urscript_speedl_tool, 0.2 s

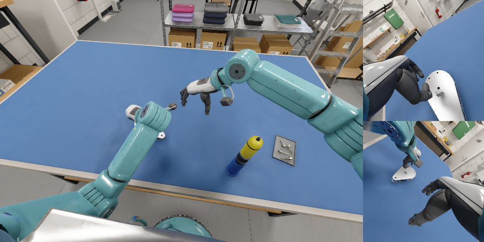R 53 407 368, 0 100 1, -88 0 48, 80, tips 16 1 126, 21 95 126, 4 97 125. L -170 482 352, -11 98 19, 82 19 -55, 9, tips 17 -30 107, 18 -64 108, 7 -44 74. Base. Head 9 53. Camera 1299, 0 80 60, 100 0 0

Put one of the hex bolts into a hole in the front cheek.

speedl(in_tool([-0.022, -0.067, 0.002, 0.00, 0.00, 0.00]), a=5) # right
rq_move(41) # right
set_thumb([0.000, 0.000, 0.000]) # right
set_index([0.000, 0.000, 0.000]) # right
set_middle([0.000, 0.000, 0.000]) # right
speedl(in_tool([0.000, 0.000, 0.000, 0.00, 0.00, 0.00]), a=5) # left
rq_move(231) # left
set_thumb([0.000, 0.000, 0.000]) # left
set_index([0.000, 0.000, 0.000]) # left
set_middle([0.000, 0.000, 0.000]) # left
set_base([0.001, 0.067, 0.00])
set_head([0.00, 0.00])
